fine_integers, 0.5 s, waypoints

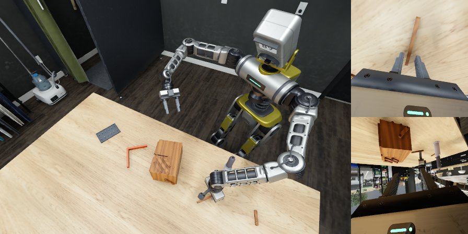R 504 -177 266, 24 80 -56, -97 22 -10, 56. L 530 261 33, 0 4 -100, -17 -98 -4, 30. Base. Camera 791 388 1000, -29 -55 -78, -86 51 -3
50367,-17651,26569,-14385,17122,6533,5627,52961,26137,3313,-30885,2704,99,2965,0,0,0

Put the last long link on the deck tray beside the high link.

50374,-17650,26565,-14387,17125,6530,5627,52893,26486,1399,-31361,2723,98,0,1,1,3
